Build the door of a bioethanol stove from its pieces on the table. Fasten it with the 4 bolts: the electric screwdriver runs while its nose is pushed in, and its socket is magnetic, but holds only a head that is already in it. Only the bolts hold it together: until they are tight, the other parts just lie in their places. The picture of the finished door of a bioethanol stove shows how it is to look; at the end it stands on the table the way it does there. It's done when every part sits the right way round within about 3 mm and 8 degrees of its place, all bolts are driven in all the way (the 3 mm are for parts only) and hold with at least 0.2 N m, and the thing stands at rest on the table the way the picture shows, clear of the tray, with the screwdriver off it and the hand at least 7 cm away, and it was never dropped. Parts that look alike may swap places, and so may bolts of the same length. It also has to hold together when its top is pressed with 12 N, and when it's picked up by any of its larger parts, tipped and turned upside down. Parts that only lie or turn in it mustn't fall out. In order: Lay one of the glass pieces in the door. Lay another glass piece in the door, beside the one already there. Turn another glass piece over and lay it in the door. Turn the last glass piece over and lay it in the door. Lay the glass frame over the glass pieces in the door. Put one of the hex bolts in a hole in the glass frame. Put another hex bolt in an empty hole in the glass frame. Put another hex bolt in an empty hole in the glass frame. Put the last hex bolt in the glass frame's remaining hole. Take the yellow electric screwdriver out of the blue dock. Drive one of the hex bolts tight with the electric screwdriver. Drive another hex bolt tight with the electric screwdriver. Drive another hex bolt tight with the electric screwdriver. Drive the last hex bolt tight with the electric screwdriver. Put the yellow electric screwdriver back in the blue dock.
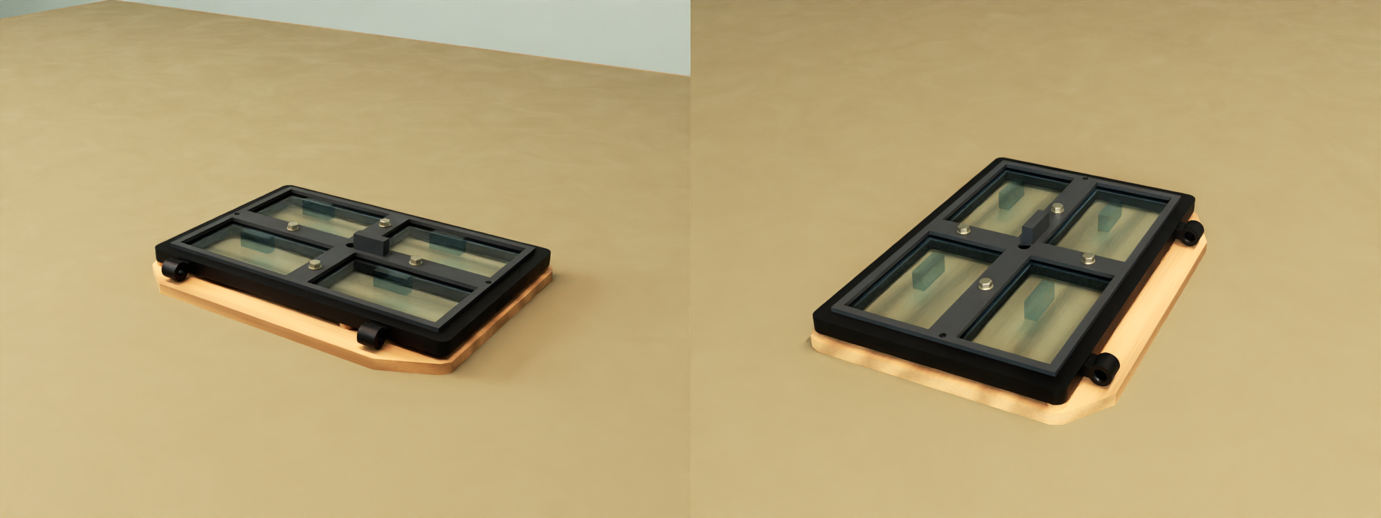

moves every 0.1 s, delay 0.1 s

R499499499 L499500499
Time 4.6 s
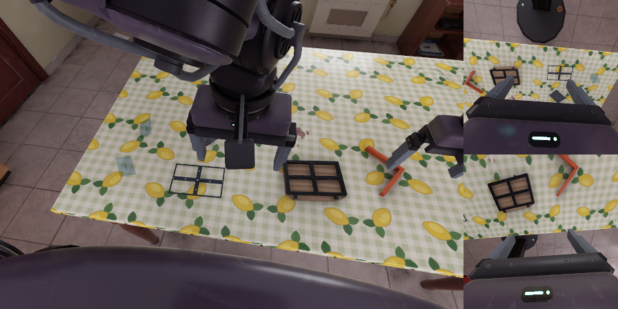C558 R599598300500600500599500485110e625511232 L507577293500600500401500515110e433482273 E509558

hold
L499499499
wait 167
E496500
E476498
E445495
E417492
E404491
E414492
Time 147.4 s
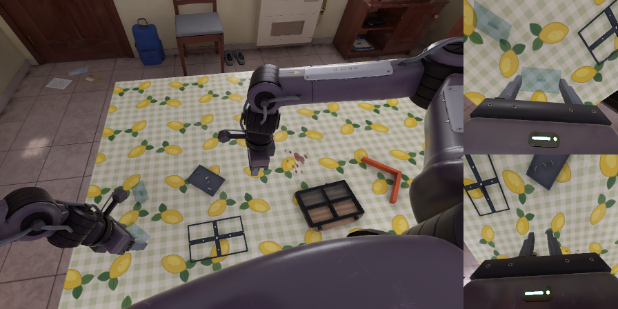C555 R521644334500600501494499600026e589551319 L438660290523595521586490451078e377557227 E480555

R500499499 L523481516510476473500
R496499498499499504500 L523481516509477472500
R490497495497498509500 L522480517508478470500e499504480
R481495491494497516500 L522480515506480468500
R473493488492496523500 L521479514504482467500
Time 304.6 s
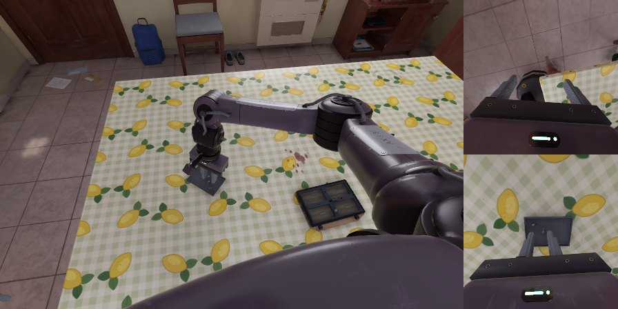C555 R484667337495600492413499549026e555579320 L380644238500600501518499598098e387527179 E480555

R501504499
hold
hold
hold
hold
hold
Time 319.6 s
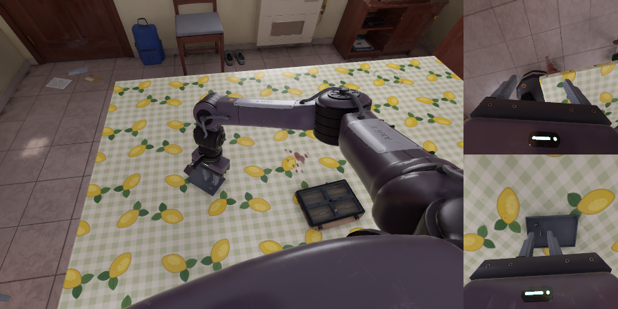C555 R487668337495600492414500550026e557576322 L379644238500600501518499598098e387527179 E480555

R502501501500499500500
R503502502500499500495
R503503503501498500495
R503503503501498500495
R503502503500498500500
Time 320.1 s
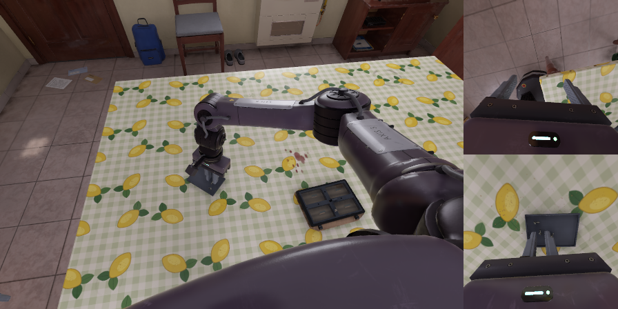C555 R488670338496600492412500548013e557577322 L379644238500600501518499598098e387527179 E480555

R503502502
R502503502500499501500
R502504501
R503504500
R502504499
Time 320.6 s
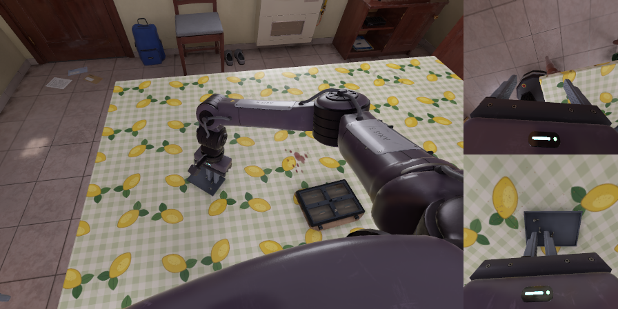C555 R489672339495600492411500547013e557577321 L379644238500600501518499598098e387527179 E480555

R501503499
R501501499
R501500499500500500496
hold
R501500499500500500496
hold
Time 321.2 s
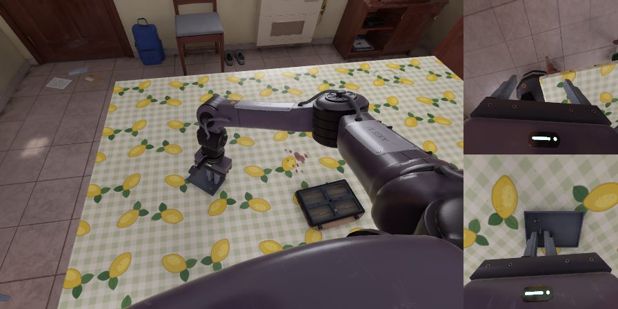C555 R489673339496600492412500547009e557577321 L379644238500600501518499598098e387527179 E480555

R501500499500500500497
hold
hold
hold
R501500500500500500497
hold
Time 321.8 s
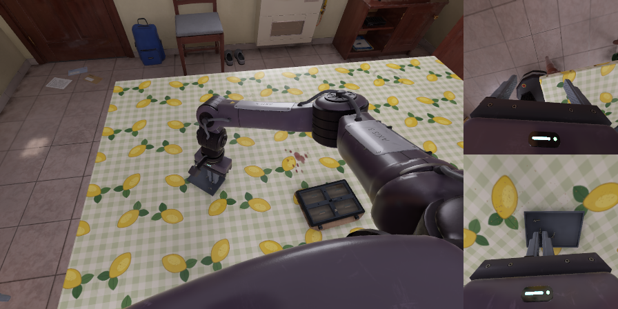C555 R489673339496600492411500547006e556577321 L379644238500600501518499598098e387527179 E480555

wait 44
R501499499
R501496499
R503492499500499501500
R506487499500497502500
R513485497500493504500
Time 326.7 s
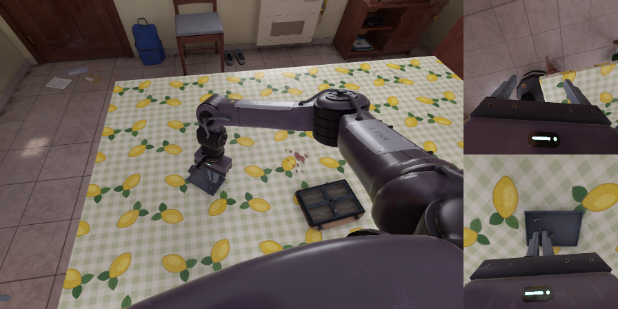C555 R489670339495600492411500546006e559576322 L379644238500600501518499598098e387527179 E480555

R521484496501488507500
R530484495502483510500
R538486494503479512500
R543489492504476513500
R544490491505475513500
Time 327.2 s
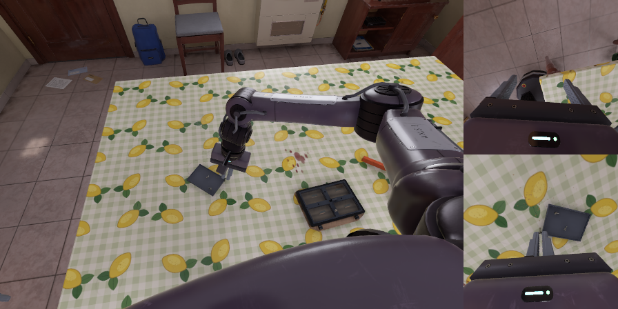C555 R504662337481598492403483517006e587571317 L379644238500600501518499598098e387527179 E480555

R544490491506476513500
R544492492508476514500
R545493493509476514500
R545494492509476514500
R544495491511477514500
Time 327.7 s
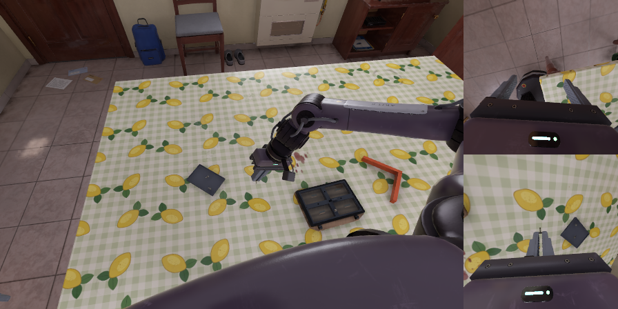C555 R528658333461592492414460469006e614561298 L379644238500600501518499598098e386527179 E480555

R543496489512477514500
R542496489513478514500
R543496491514479514500
R544497491515479513500
R544498491516479513500
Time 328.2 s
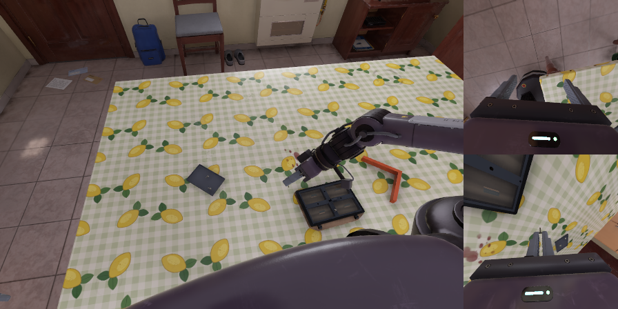C555 R552656328441580493447455428006e625551281 L379644238500600501518499598098e386528180 E480555

R545499491517480513500
R546500492518481514500
R545501492518482514500
R544502491519483513500
R540504492519485512500
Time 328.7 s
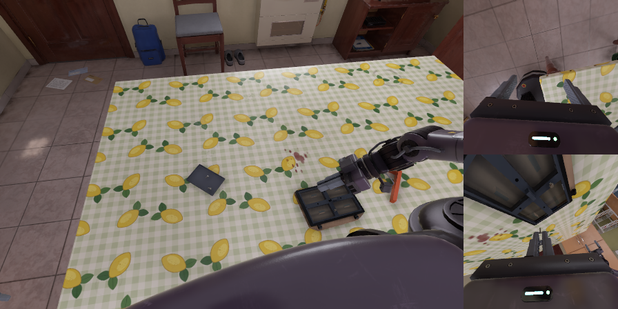C555 R577656324425566493488475404006e627548276 L379644238500600501518499598098e386528180 E480555

R535509493516488511500
R526512495512491508500
R517512497508494505500
R508511499505497503500
R503509499
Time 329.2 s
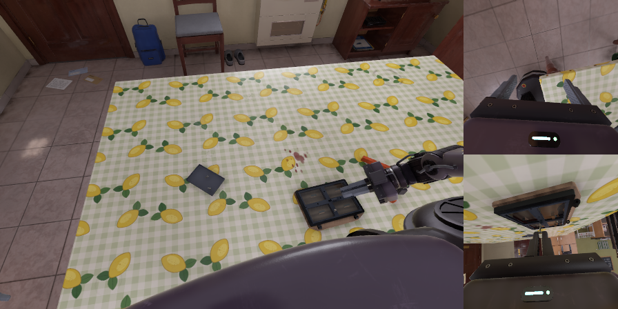C555 R592661321417555493508499400006e625554281 L379644238500600501518499598098e386528180 E480555

R500505499
hold
R500500499
hold
hold
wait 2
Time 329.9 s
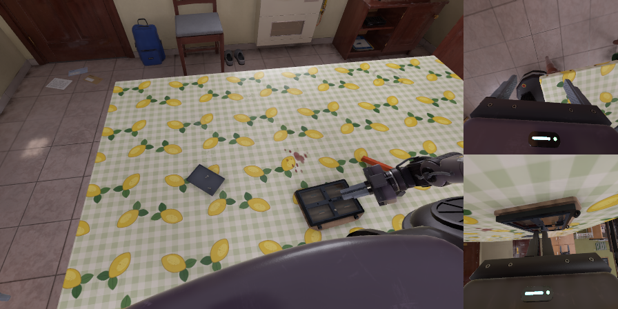C555 R592663321416554493508500400006e624555281 L379644238500600501518499598098e386528180 E480555

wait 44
R500500499
R500502499
R500503500
R500504500
R500503499
R500502498
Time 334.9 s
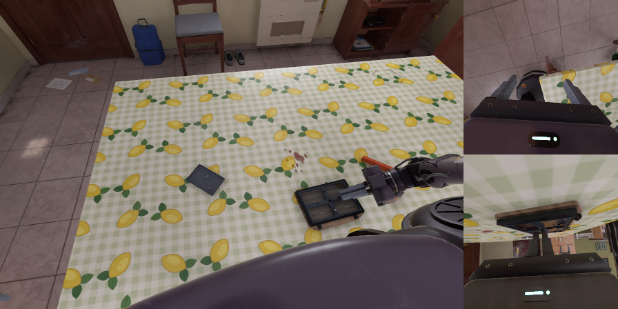C555 R592665321416554493508500400006e624557282 L379644238500600501518499598098e386528180 E480555

R500501498
hold
R499501499
R499501500
hold
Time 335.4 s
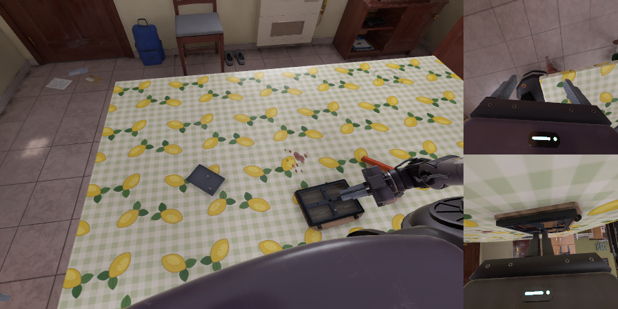C555 R592665322416554493508500400006e624557282 L379644238500600501518499598098e386528180 E480555

R499501500
R498501499
R498501498
R499501498
hold
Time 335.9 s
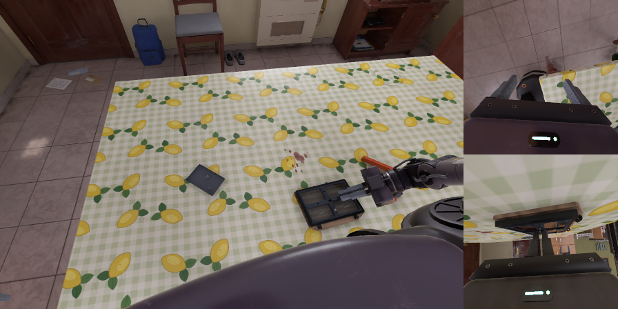C555 R591666321416554493508500400006e624557282 L379644238500600501518499598098e386528180 E480555

R500500499
hold
R500500500
hold
hold
hold
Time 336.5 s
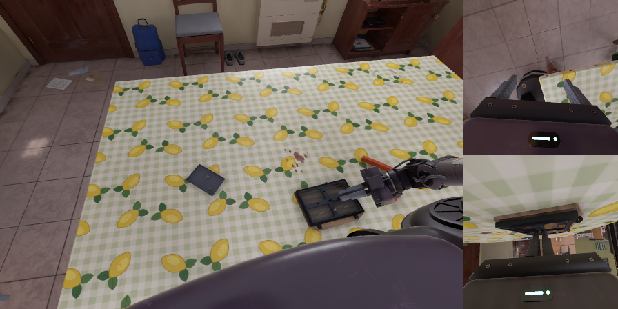C555 R591666322416554493508500400006e624558282 L379644238500600501518499598098e386528180 E480555

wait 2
R500500498
hold
R500501498
R499501498
R499501499
R499501500
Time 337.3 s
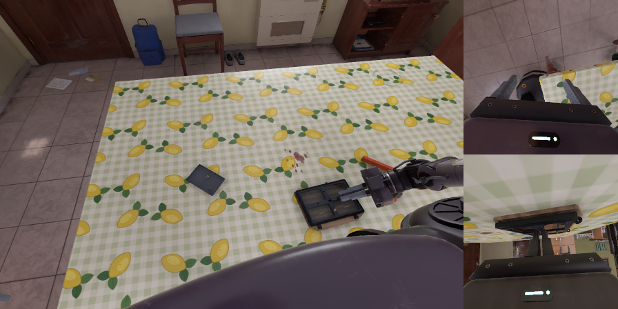C555 R591666321416554493508500400006e624558283 L379644238500600501518499598098e386528180 E480555

R499501501
hold
R499501500
R499501499
R500502498
R500502497
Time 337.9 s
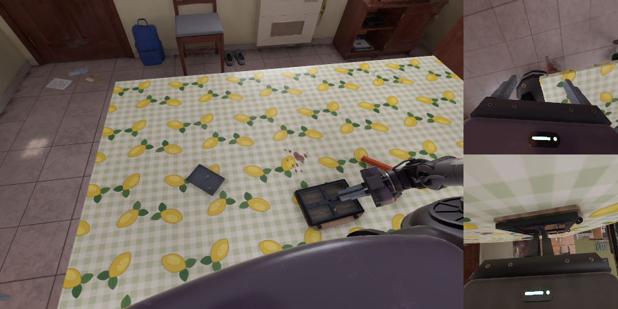C555 R591666322416554493508500400006e623558283 L379644238500600501518499598098e386528180 E480555

R500502499500500502500
R500502500499500504500
R500502502499500505500
R500502502500500507500
R500502502500500508500e494528498
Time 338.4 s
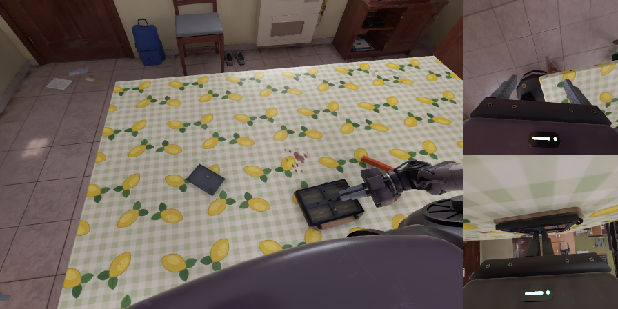C555 R592666322413548492509499400006e622564284 L379644238500600501518499598098e386528180 E480555

R501502501500500508500
R501502500500500507500
R502502499500501506500
R502502499500501504500
hold
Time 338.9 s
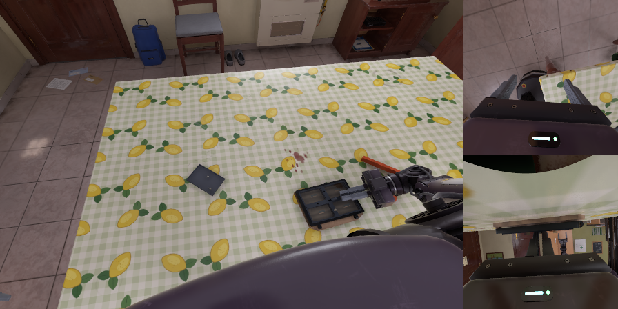C555 R593666322406534492509500400006e620576280 L379644238500600501518499598098e386528180 E480555

hold
R501502499
hold
hold
hold
